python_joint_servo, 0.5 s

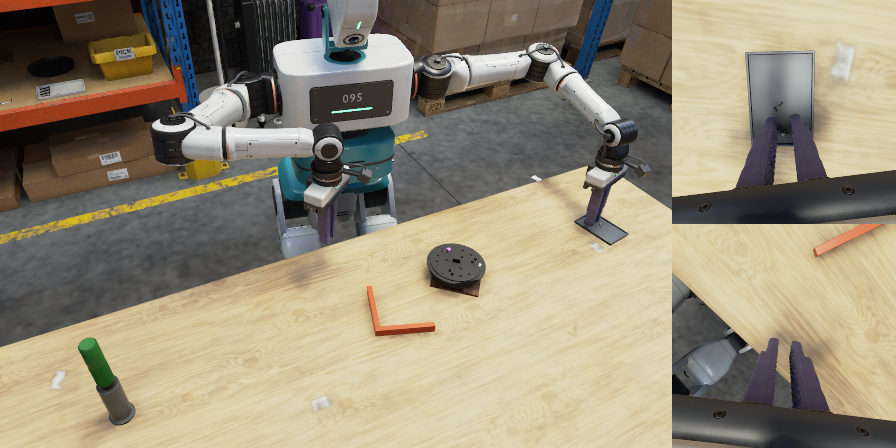R joints 101 35 -95 120 -80 87 -145, 350 -107 109, -3 -1 -100, 77 -64 -2, 15. L joints 72 96 -85 86 -88 74 18, 341 632 16, 7 3 -100, 46 -89 0, 18. Torso joints 269. Base. Camera 1249 -288 927, -74 17 -65, 22 98 0
right.servo_j([1.762, 0.606, -1.657, 2.101, -1.397, 1.520, -2.539])
right.gripper.move(0.015)
left.servo_j([1.265, 1.673, -1.490, 1.498, -1.543, 1.283, 0.309])
left.gripper.move(0.018)
torso.move(0.269)
base.move(0.000, 0.000, 0.000)

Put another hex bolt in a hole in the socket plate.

right.servo_j([1.762, 0.605, -1.657, 2.100, -1.397, 1.520, -2.539])
left.servo_j([1.263, 1.673, -1.491, 1.498, -1.544, 1.281, 0.310])
left.gripper.move(0.009)
